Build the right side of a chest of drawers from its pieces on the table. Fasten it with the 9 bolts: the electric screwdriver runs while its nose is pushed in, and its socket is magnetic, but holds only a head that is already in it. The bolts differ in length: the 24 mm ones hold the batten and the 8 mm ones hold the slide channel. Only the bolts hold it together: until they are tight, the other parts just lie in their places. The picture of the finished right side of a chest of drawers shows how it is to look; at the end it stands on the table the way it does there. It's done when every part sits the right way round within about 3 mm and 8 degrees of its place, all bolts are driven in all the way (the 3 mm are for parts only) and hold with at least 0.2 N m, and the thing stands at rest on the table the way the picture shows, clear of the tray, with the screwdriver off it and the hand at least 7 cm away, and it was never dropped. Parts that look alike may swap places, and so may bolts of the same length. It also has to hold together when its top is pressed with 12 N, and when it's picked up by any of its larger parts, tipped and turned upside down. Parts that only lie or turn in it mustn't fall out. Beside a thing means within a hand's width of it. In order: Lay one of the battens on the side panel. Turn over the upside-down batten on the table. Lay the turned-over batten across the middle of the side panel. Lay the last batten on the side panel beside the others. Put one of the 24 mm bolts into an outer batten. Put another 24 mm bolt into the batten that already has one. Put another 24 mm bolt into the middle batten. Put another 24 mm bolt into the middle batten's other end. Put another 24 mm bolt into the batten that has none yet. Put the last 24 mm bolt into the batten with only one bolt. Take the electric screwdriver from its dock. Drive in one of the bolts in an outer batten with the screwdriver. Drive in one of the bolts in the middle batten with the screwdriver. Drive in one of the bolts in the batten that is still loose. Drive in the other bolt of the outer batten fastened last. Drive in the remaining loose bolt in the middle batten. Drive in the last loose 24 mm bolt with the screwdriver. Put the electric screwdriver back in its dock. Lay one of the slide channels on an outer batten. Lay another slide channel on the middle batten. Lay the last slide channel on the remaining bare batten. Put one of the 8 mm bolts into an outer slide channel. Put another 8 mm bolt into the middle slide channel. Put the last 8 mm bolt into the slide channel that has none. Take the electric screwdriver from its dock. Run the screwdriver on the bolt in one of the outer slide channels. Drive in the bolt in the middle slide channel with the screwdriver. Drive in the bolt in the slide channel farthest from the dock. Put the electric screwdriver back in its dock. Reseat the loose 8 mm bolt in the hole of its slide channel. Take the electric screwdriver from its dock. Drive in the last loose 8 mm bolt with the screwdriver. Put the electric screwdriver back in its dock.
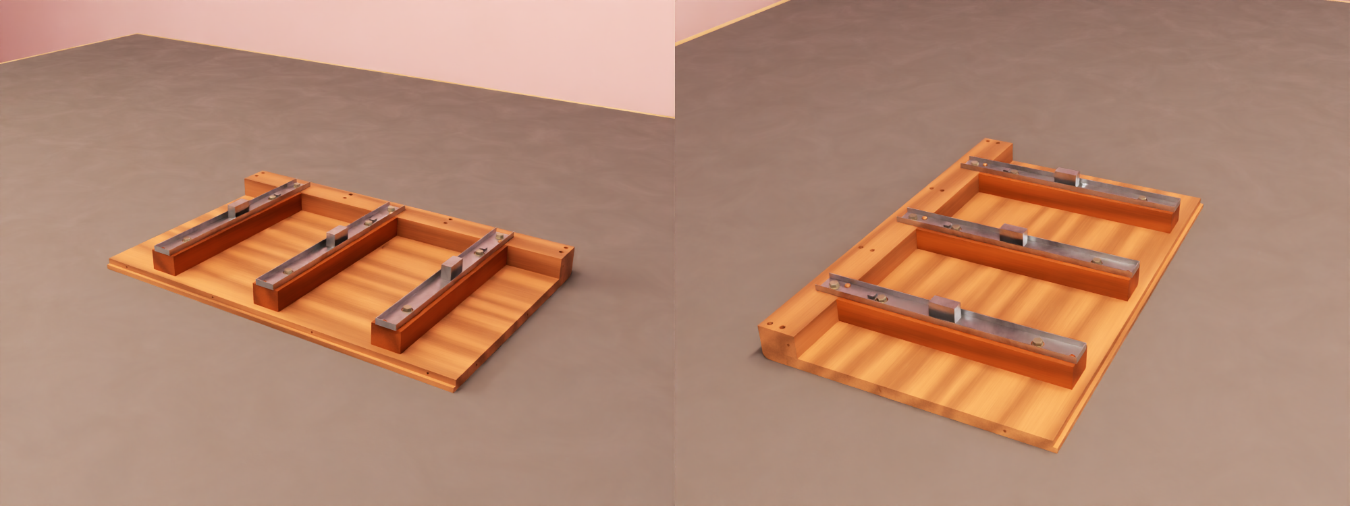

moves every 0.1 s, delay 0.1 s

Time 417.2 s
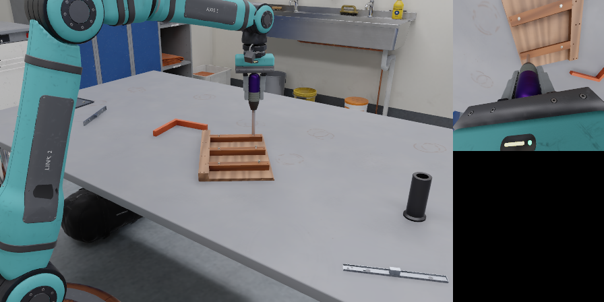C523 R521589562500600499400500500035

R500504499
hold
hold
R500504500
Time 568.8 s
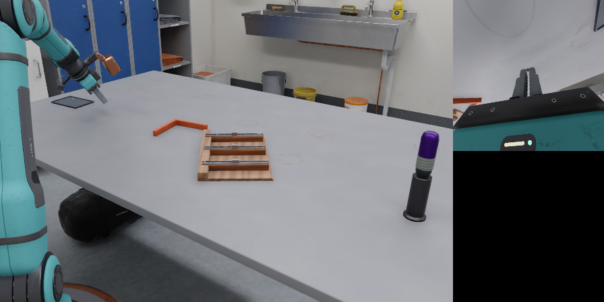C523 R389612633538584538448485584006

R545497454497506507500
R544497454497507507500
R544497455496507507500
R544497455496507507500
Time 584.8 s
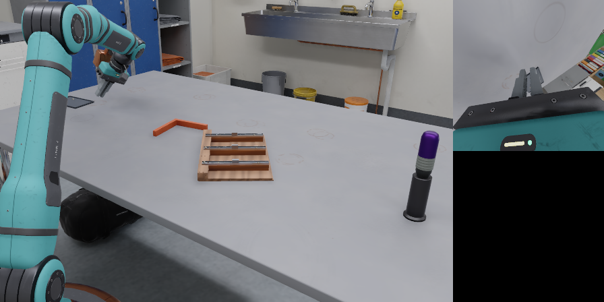C523 R376610649439579501445459427009

R454501544520479508500
R454501544521479509500
R455501543521480509500
R457500540521481508500
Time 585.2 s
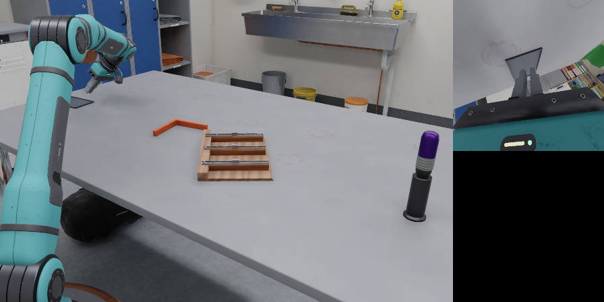C523 R360611665432573502471475408009

R462501535519483507500
R469504527516487505500
R481510517510492504500
R491513508
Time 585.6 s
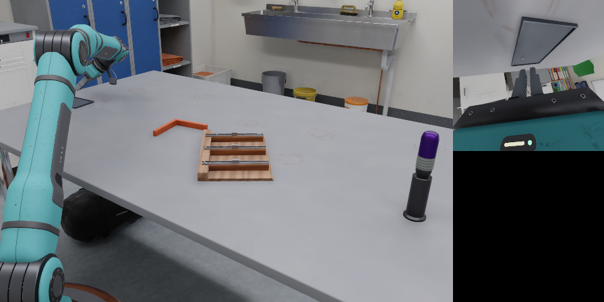C523 R346612678426567502493496400009

R497512502
R499508499
hold
hold
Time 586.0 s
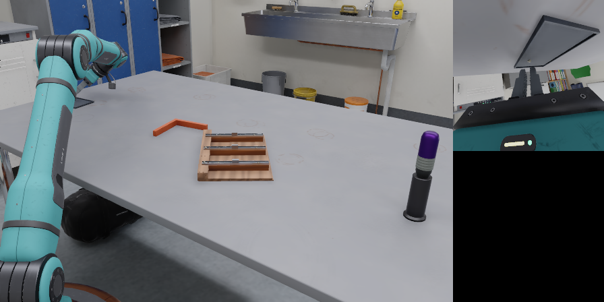C523 R344616680424565503496500400009

hold
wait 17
R498500498501501500500
R496502498
R495503497501502500500
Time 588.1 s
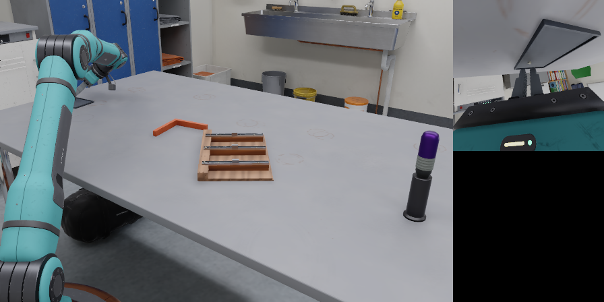C523 R344617680424565503496500400009

R494502497
R495502496500502500500
R495502496
R496503497
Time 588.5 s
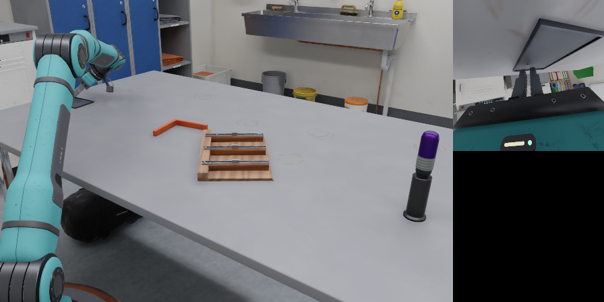C523 R342619679424565505494500400009

R496504498
R497505499
R498505499
R500503499
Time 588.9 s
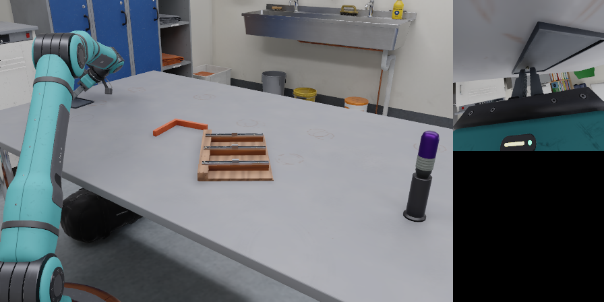C523 R341621679424565505493500400009

R500502499
hold
R500500499501501500491
hold
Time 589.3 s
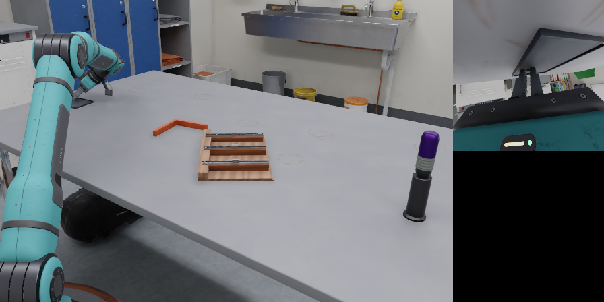C523 R341622679424565505493500400009

hold
hold
hold
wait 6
R499500499500500500514
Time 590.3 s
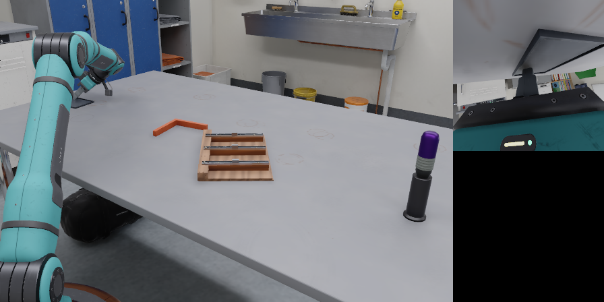C523 R341622679424565507492501400000

R499500499500500500509
hold
hold
hold
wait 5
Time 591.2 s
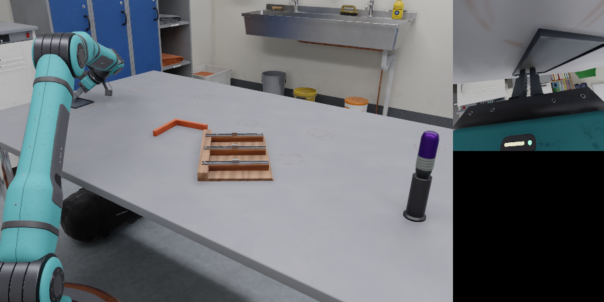C523 R341622679424564506492501400008

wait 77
R500499499
R500495499
R500488499500499499500
R499475499500499498500
R499467498500500495500
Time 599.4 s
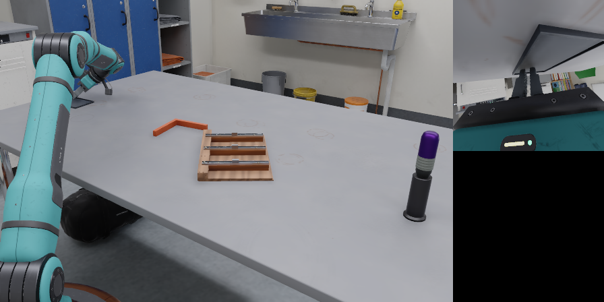C523 R341620679424565506493501400008

R500469495499500488500
R502477491499500479540
R503487487498500471540
R503491486498500465540
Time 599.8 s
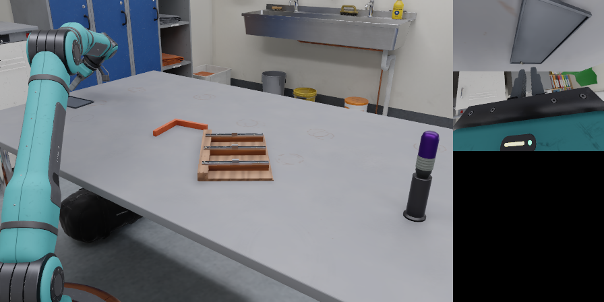C523 R341612678433574505493500400011

R503494485497500462540
R503495486498500462540
R503496487498500464538
R504495488498500468500
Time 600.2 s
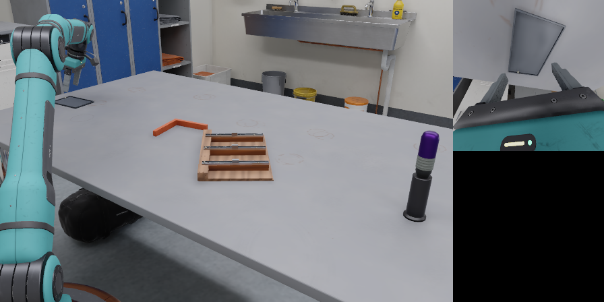C523 R342610673469595502493500400091

R503497491498500477500
R502498494499500486500
hold
hold
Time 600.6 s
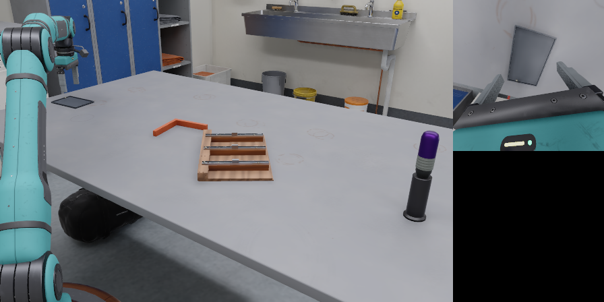C523 R343609670500600500493500400110

R499499498500500499500
hold
hold
R500498499
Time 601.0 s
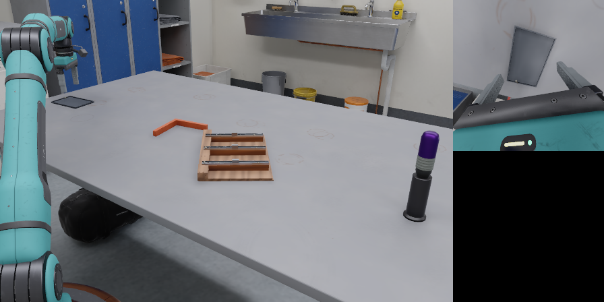C523 R343609670501600500493500400110

hold
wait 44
R499498499500500500460
R497499501500498500460
R493501504500495500460
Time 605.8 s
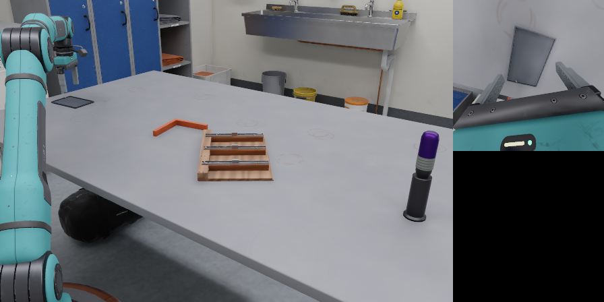C523 R343609670501600500493500400096

R482505513500487500460
R470508521500479500460
R463510527500475500466
R464511527500476500500
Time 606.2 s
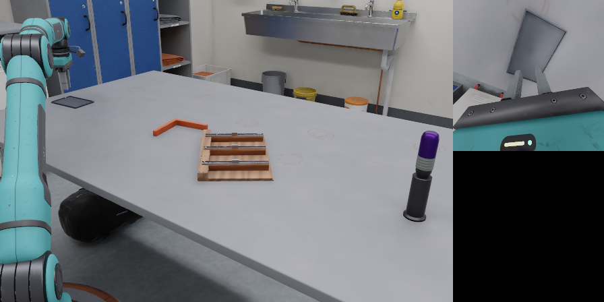C523 R338611674501600500506500400027

R474510520500483500500
R486511511500490500500
R495509503
R499507500
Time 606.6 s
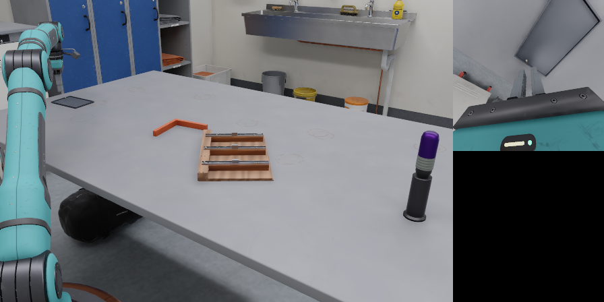C523 R328616682501600500529499404012

hold
hold
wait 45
R500499498
R502500499
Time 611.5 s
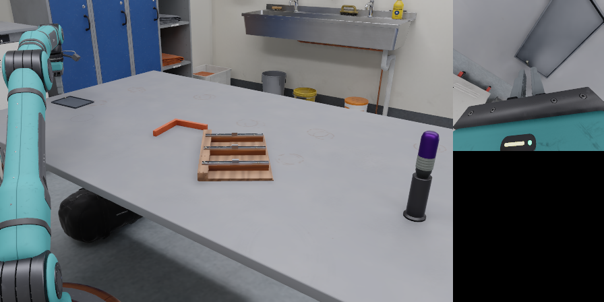C523 R328617682501600500529500404012

R503502499501501500500
R504503500
R504503500501502500500
R504502500
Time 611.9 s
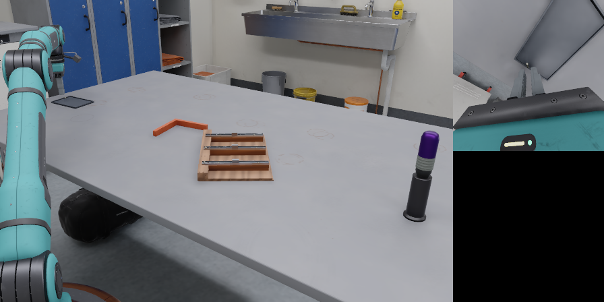C523 R329619683501600500529500404012

R504503500
R504504500
R504504501
R503504500
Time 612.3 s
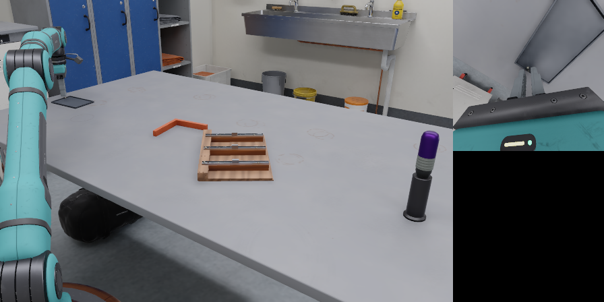C523 R330621683501600501528500404012

R502503500
R500502499
R500501499
R500501499
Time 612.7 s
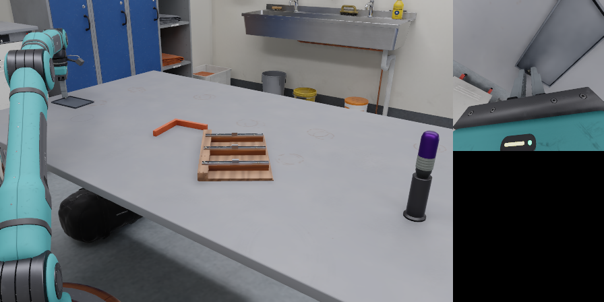C523 R331622684501600501528500404012

hold
R500500499
R500501498
hold
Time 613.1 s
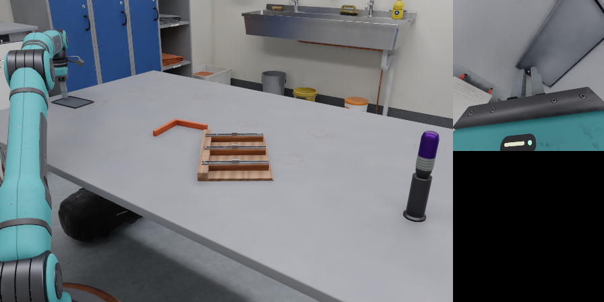C523 R331623684501600501528500404012

hold
R500498499
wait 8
R500498499500500500497
R500498499500500500508
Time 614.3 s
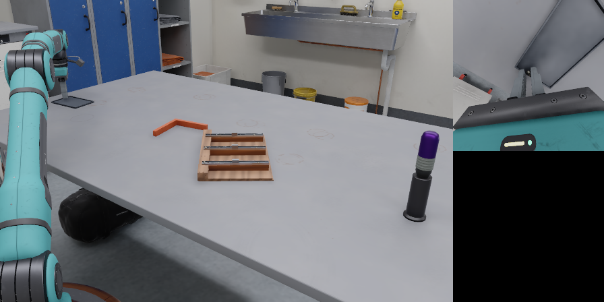C523 R331623684501600501528500404012

R500498499500500500497
hold
hold
R499501499500500500497
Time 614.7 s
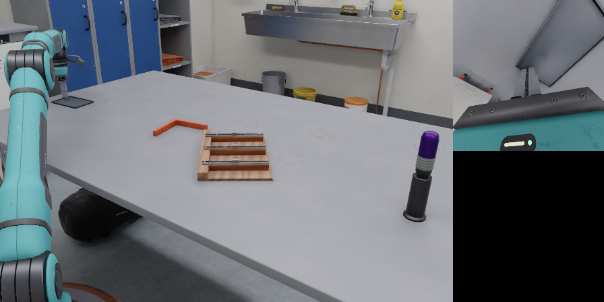C523 R331622684501600501528500404003

R500498499
hold
hold
hold
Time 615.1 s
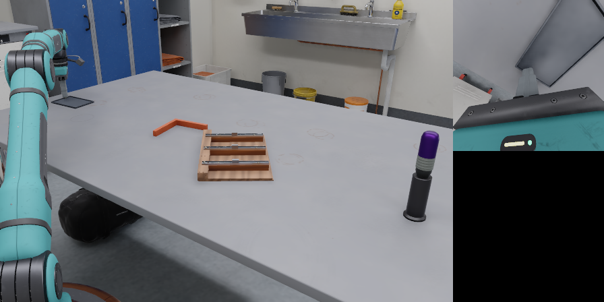C523 R331622684501600500528500404000

hold
hold
hold
hold
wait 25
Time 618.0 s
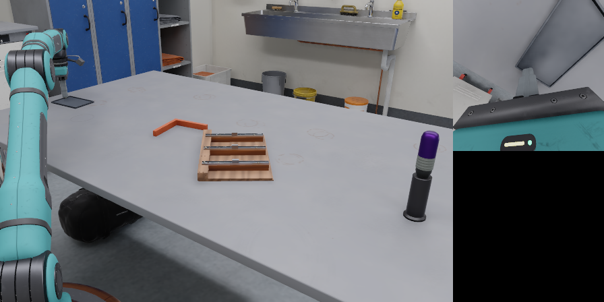C523 R331622684501600500528500404000

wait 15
R499497499
R499494499
R499491498
R499489498500500500540
R497487498
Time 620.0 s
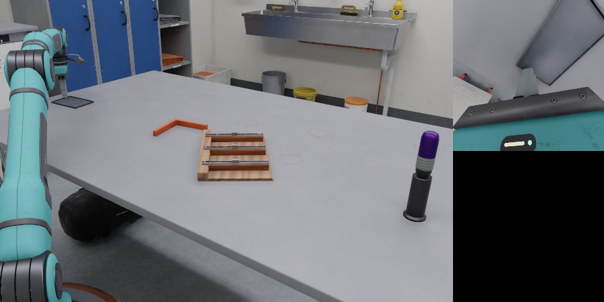C523 R331621684501600500528500404000

R495487498
R492485497
R492485497
R493487497
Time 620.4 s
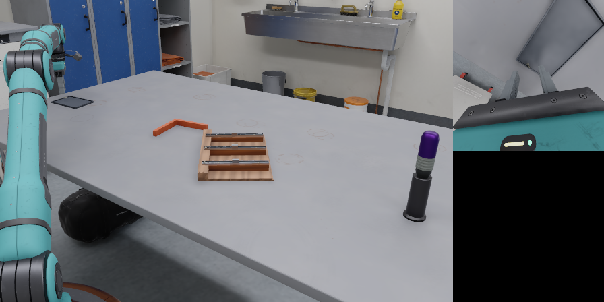C523 R329617683501600500528500404040

R495491498
R497495498
hold
hold
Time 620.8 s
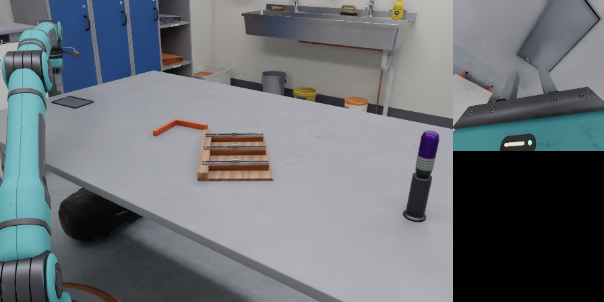C523 R327614683501600500528500404040

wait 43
R501499498
R505504496
R509509494
R512513492
R512513492
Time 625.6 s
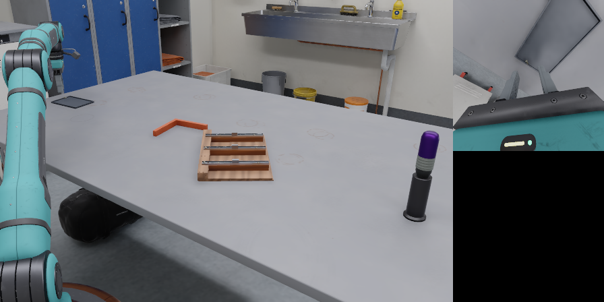C523 R328615682501600500528500404040

R509512494
R505510497
R501507498
R499505498
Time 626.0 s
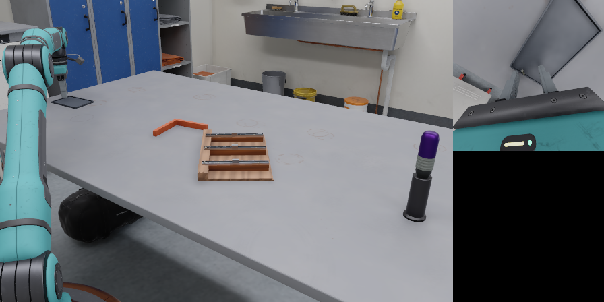C523 R332620680501600500528500404040

hold
hold
R500499498
R501499497
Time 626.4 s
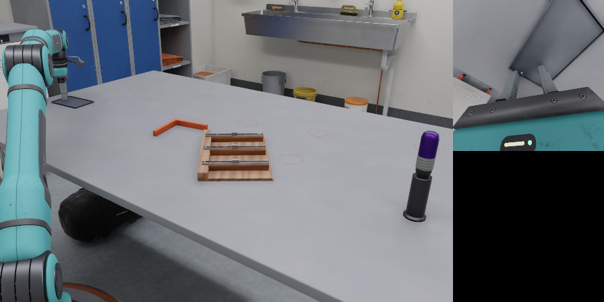C523 R332623680501600500528500404040

R501499496
R501498496
R500498495
R501498495
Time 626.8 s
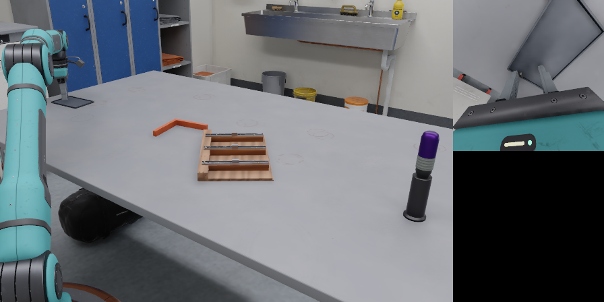C523 R332623679501600500528500404040

R501498494
R501498494
R501498494
R501499494
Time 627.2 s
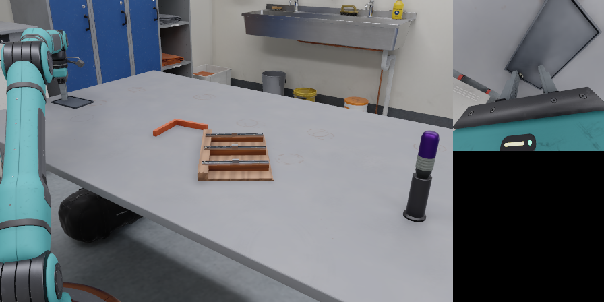C523 R333623678501600500528500404040

R502499494
R502498494
R502497493
R502497493
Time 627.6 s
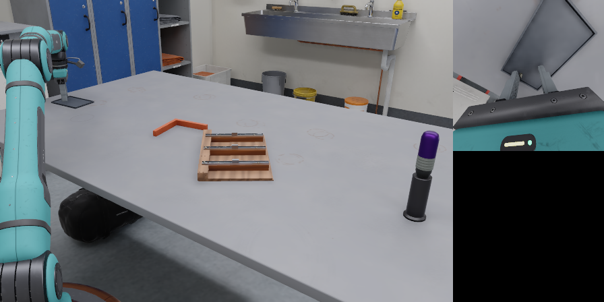C523 R333623676501600500528500404040

R501498493
R501499494
R501499494
R501498495
